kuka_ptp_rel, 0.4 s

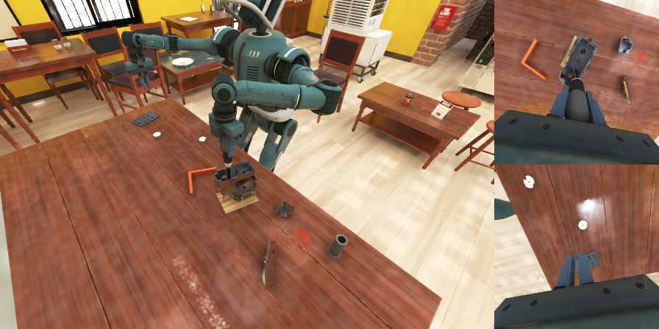R joints 83 60 -66 95 -92 108 -55, 469 -341 276, 0 0 -100, 100 -1 0, 9. L joints 105 57 -93 92 -82 99 -145, 483 324 293, 1 0 -100, 0 100 0, 30. Torso joints 388. Base. Camera 806 777 766, -48 -53 -70, -74 67 1

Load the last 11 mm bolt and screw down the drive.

R: GRIP(9.5)
L: PTP_REL {A1 -0.19, A2 -0.30, A3 0.02, A4 -0.55, A5 -0.13, A6 -0.10, A7 -0.27}
L: GRIP(0.2)
